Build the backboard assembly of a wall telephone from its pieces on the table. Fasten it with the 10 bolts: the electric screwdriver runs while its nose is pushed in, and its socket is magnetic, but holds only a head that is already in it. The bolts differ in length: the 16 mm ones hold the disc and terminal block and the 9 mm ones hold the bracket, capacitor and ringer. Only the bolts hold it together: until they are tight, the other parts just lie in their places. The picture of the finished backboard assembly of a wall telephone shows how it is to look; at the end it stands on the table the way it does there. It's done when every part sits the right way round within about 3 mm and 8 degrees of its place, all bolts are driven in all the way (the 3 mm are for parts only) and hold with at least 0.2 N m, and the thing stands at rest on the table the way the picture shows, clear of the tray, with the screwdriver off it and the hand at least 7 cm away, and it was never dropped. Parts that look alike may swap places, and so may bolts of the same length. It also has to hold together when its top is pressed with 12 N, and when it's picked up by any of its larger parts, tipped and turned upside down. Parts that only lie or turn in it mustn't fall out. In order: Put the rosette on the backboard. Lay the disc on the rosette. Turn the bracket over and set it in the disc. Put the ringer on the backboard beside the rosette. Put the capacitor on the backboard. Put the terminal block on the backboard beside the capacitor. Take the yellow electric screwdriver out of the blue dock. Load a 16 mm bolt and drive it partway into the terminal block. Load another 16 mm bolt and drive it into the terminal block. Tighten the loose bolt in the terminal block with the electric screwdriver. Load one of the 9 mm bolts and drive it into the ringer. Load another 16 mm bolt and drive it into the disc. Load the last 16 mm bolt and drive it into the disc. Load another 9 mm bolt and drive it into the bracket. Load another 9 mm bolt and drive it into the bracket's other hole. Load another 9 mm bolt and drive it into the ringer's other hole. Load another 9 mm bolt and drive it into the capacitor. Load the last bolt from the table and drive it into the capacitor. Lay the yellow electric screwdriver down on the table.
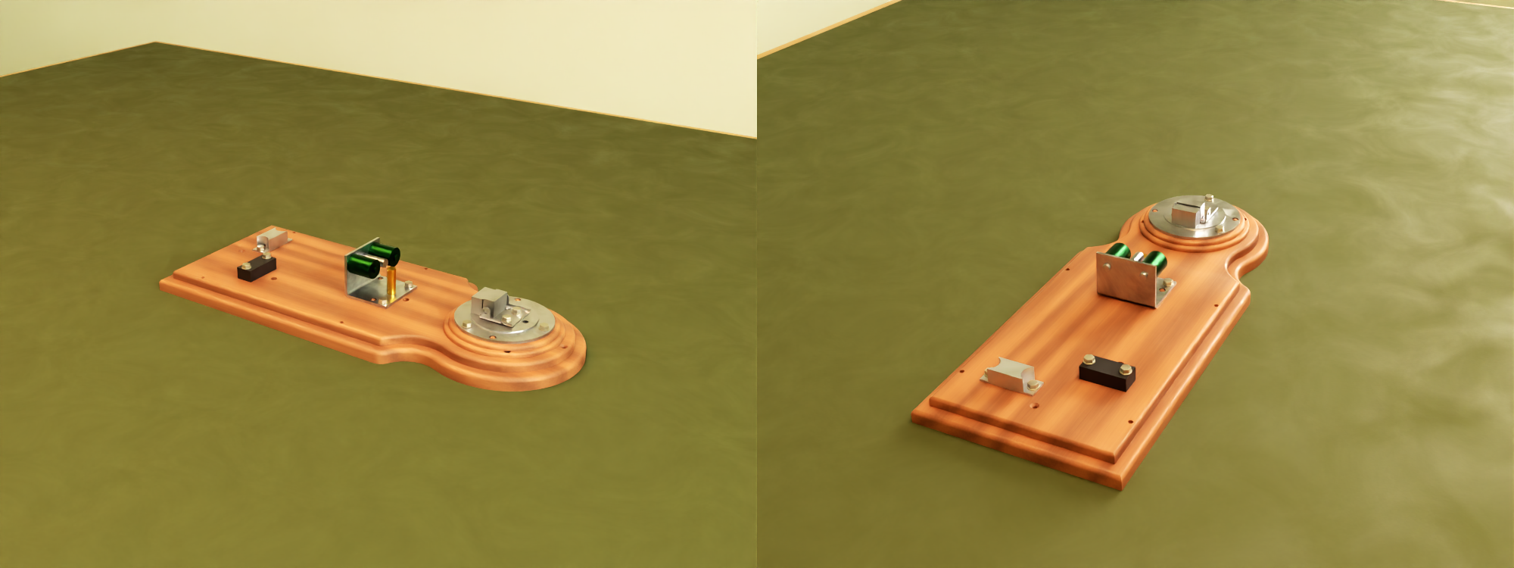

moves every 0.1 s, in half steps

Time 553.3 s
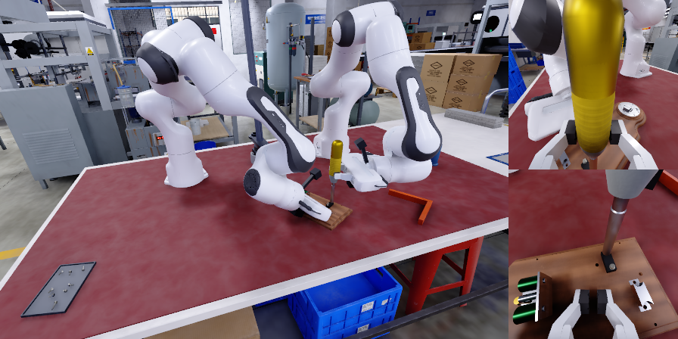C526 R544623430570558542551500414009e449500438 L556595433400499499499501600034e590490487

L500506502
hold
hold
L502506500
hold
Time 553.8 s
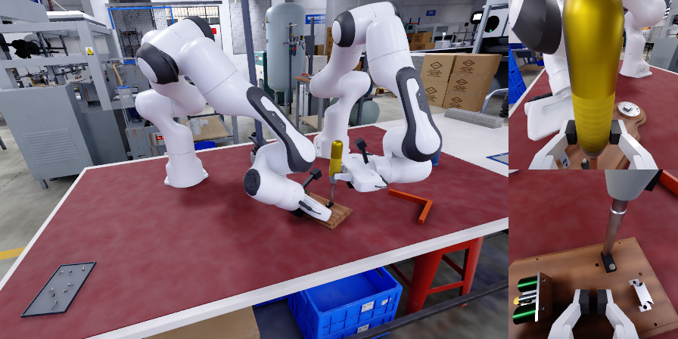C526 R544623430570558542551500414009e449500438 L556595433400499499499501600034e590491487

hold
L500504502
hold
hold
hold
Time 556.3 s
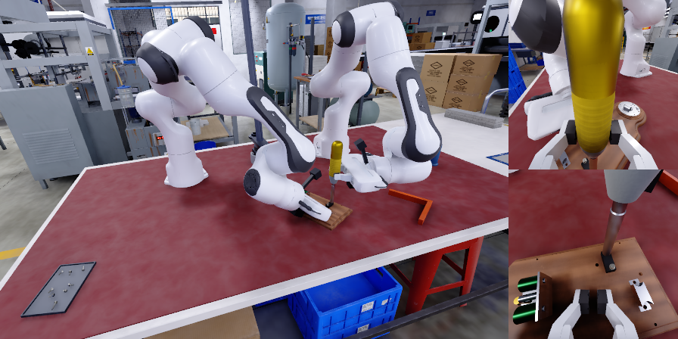C526 R544623430570558542551500414009e449500438 L556595433400499499499501600034e590491487

hold
hold
hold
hold
hold
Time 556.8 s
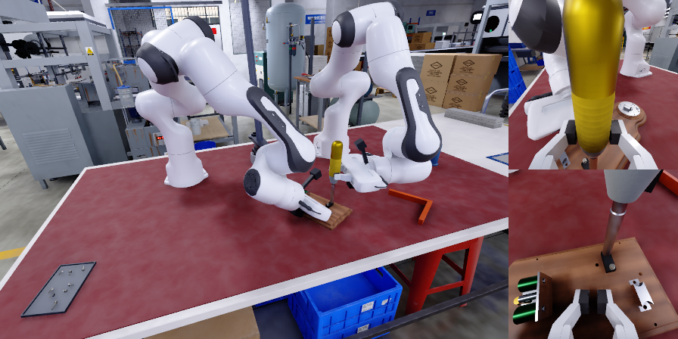C526 R544623430570558542551500414009e449500438 L556595433400499499499501600034e590491487

hold
hold
hold
hold
hold
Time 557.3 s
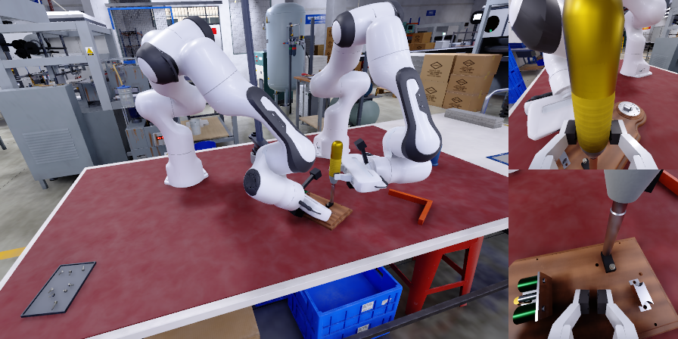C526 R544623430570558542551500414009e449500438 L556595433400499499499501600034e590491487

hold
hold
hold
hold
hold
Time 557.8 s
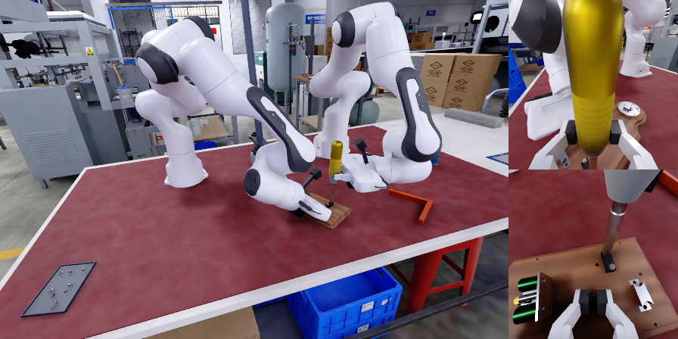C526 R544623430570558542551500414009e449500438 L556595433400499499499501600034e590491487

hold
hold
hold
hold
hold
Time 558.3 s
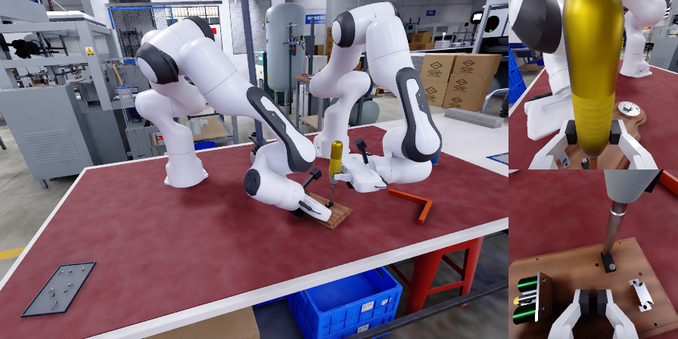C526 R544623430570558542551500414009e449500438 L556595433400499499499501600034e590491487

hold
hold
hold
hold
hold
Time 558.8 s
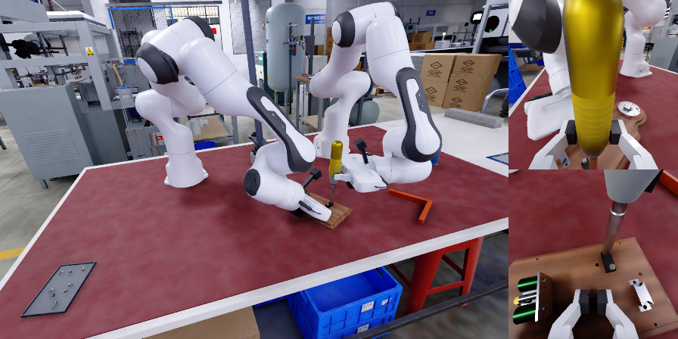C526 R544623430570558542551500414009e449500438 L556595433400499499499501600034e590491487

hold
hold
hold
hold
hold
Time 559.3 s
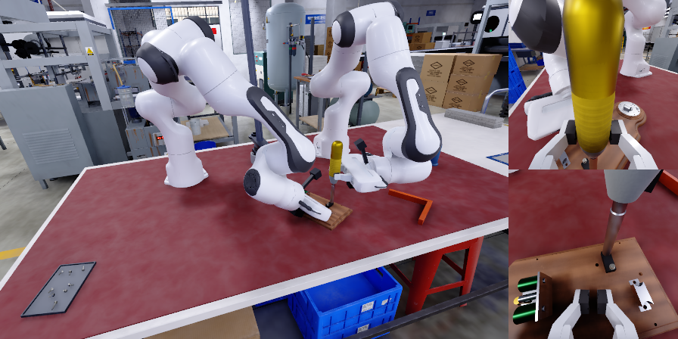C526 R544623430570558542551500414009e449500438 L556595433400499499499501600034e590491487

hold
hold
hold
hold
hold
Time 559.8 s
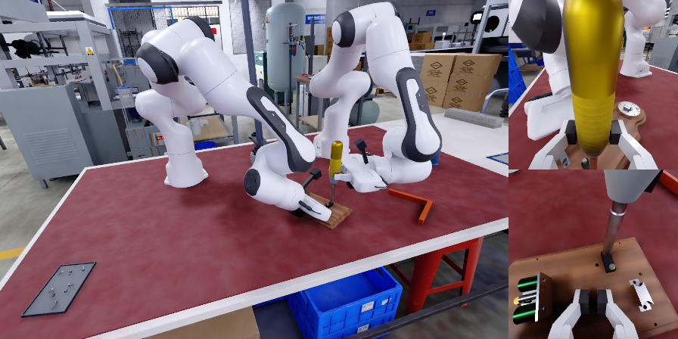C526 R544623430570558542551500414009e449500438 L556595433400499499499501600034e590491487

hold
hold
hold
hold
hold
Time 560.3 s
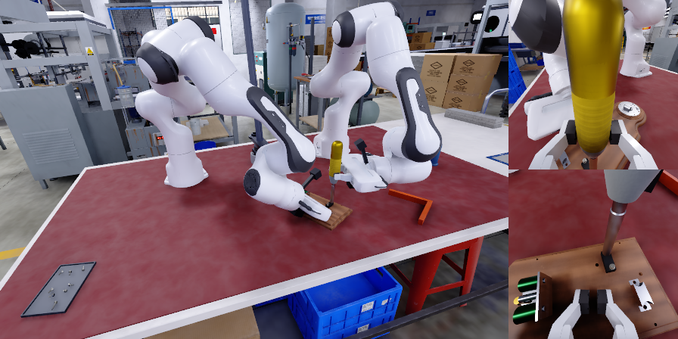C526 R544623430570558542551500414009e449500438 L556595433400499499499501600034e590491487

hold
hold
hold
hold
hold
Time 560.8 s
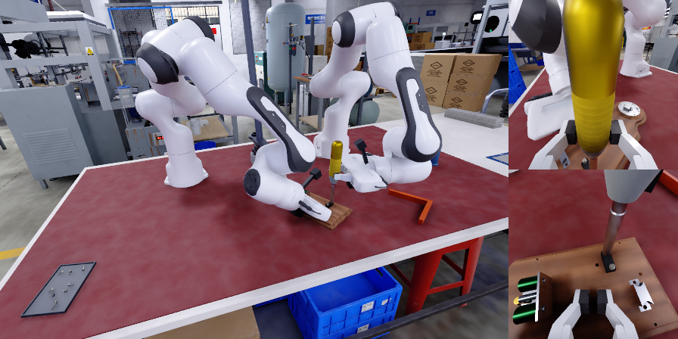C526 R544623430570558542551500414009e449500438 L556595433400499499499501600034e590491487

hold
hold
hold
hold
hold
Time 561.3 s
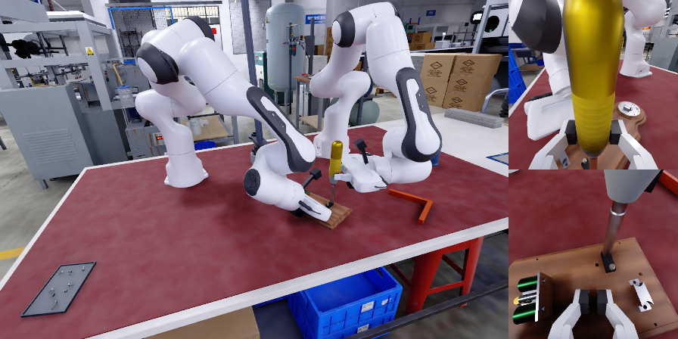C526 R544623430570558542551500414009e449500438 L556595433400499499499501600034e590491487

hold
hold
hold
hold
hold
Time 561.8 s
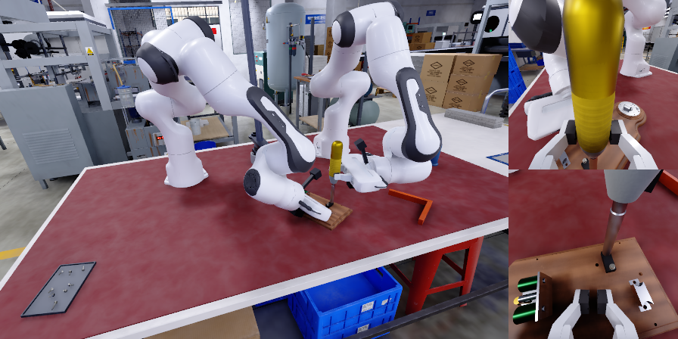C526 R544623430570558542551500414009e449500438 L556595433400499499499501600034e590491487

hold
L502502500
L502496502
L500490502
L500488502
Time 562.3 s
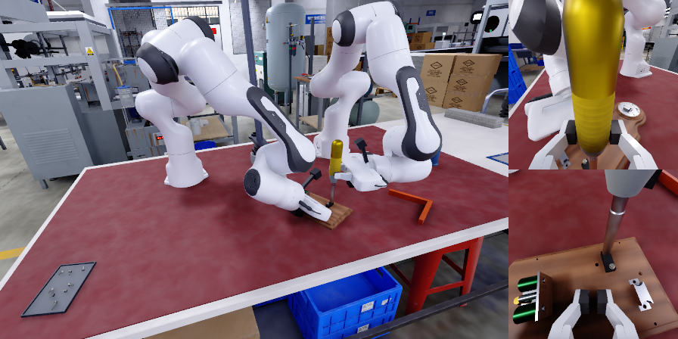C526 R544623430570558542551500414009e449500438 L556594433400499499499501600034e590490487

L500482500e493490510
R500500498 L500484498
R498494498500502498500 L500490498
R500488494502510496500 L498492496
R499482488504520492500 L490492493
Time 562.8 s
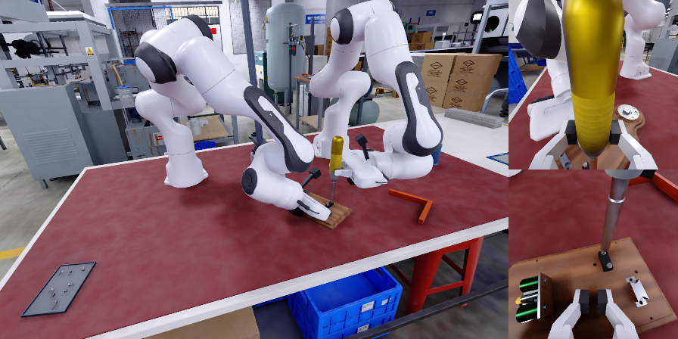C526 R544622429572557540548500412009e447500438 L556591433400499499499500600034e589488489

R499484482505524490500 L483492487
R497488480505526488500 L481494483
R497496486505522490500 L485496483
R497506490504518492500 L489500489
R498510494502510494500 L496502492
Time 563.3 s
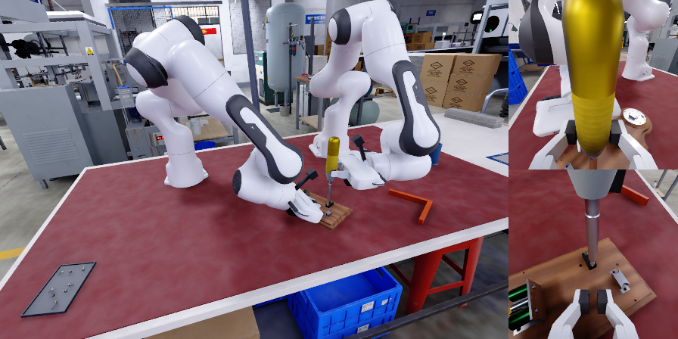C526 R543620426584548525529500404009e442501434 L552590429400499499499500600034e588489489

R498510496 L498504498
R500506498
hold
hold
R500500500
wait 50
L498500500
L498502500
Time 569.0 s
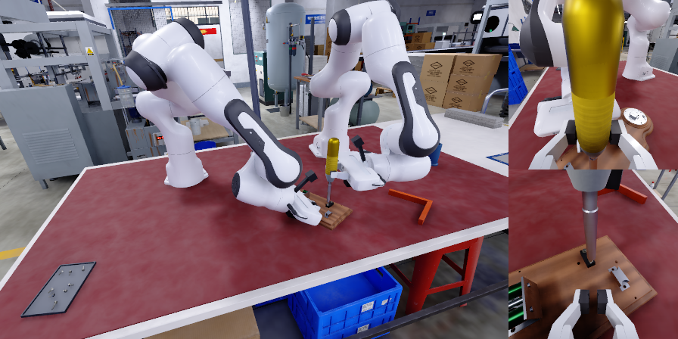C526 R543622425585547524527500404009e442503433 L551591429400499499499500600034e588489488

L500504500
hold
L500502502
hold
hold
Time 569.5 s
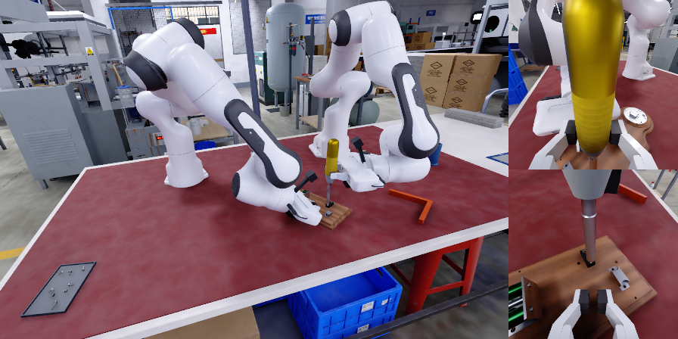C526 R543622425585547524527500404009e442503433 L551592429400499499499501600034e588490488

L500500500
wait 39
L500500500
L500502500
L500504500
hold
L502504500
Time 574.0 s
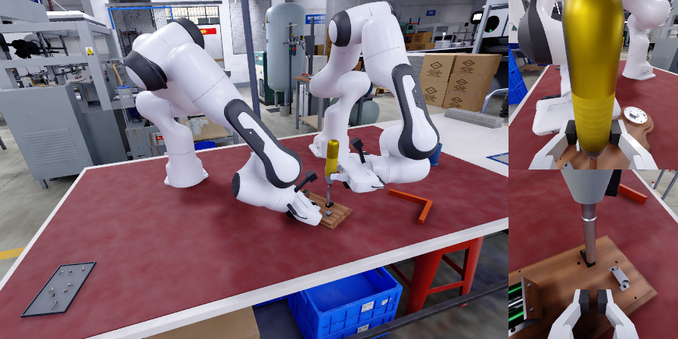C526 R543622425585547524527500404009e442503433 L551593429400499499499500600034e588490488

hold
L502506500
hold
hold
L500504500
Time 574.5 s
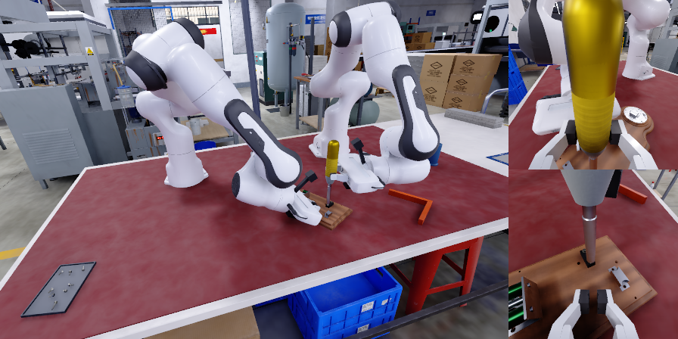C526 R543621425585547524527500404009e442503433 L551593429400498499499500600034e588491487

hold
hold
hold
hold
hold
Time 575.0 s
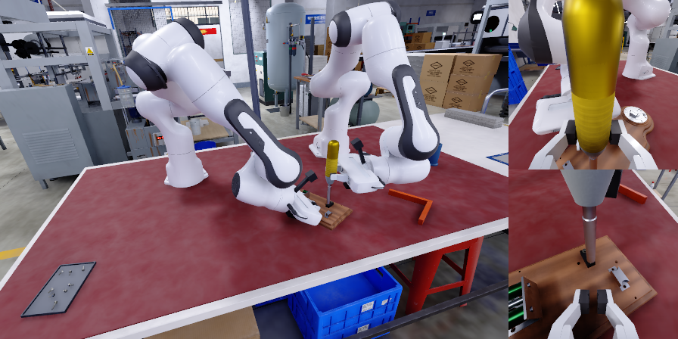C526 R543621425585547524527500404009e442503433 L551593429400499499499500600034e588491487

hold
hold
hold
hold
hold
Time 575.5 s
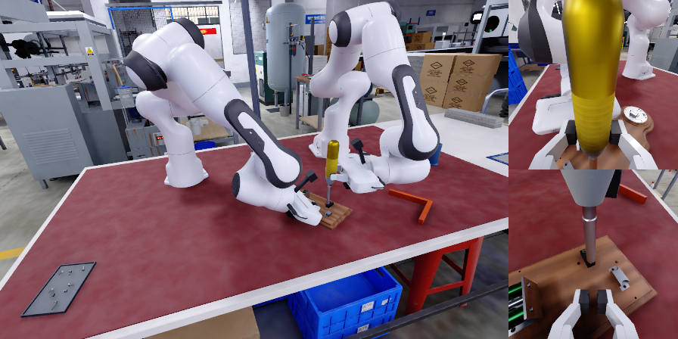C526 R543621425585547524527500404009e442503433 L551593429400499499499500600034e588491487

hold
hold
hold
hold
hold
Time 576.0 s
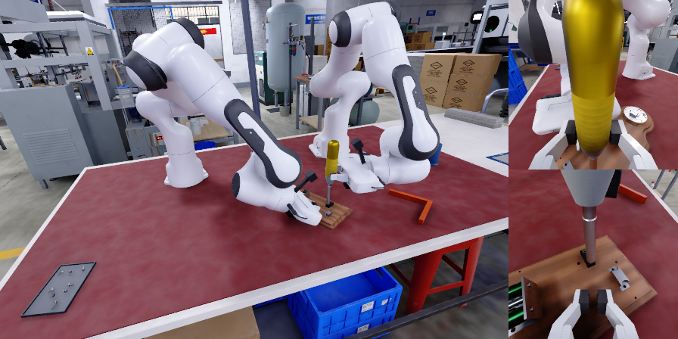C526 R543621425585547524527500404009e442503433 L551593429400499499499500600034e588491487

hold
hold
hold
hold
hold
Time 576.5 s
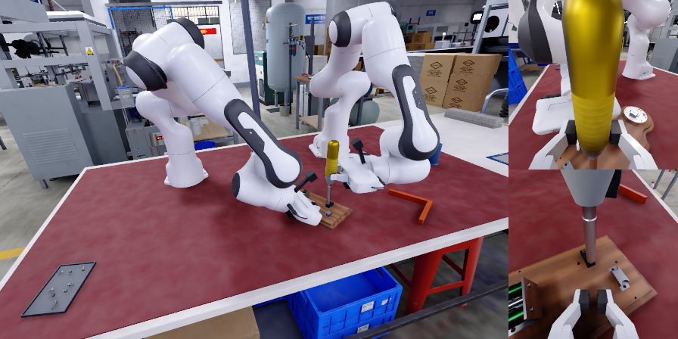C526 R543621425585547524527500404009e442503433 L551593429400499499499500600034e588491487

hold
hold
hold
hold
hold
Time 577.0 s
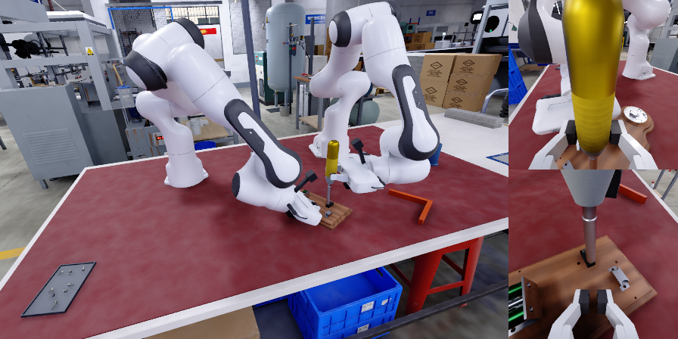C526 R543621425585547524527500404009e442503433 L551593429400499499499500600034e588491487

hold
hold
hold
hold
hold
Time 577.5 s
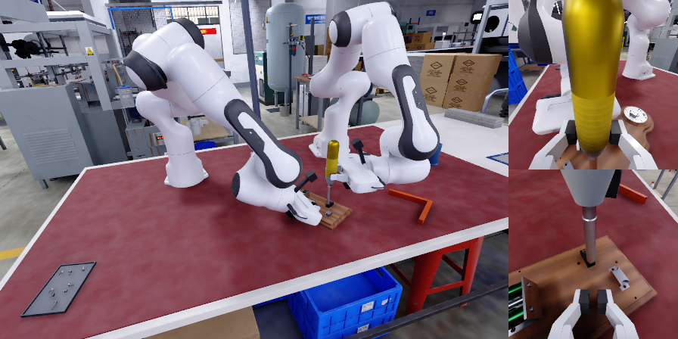C526 R543621425585547524527500404009e442503433 L551593429400499499499500600034e588491487

hold
hold
hold
hold
L500506500
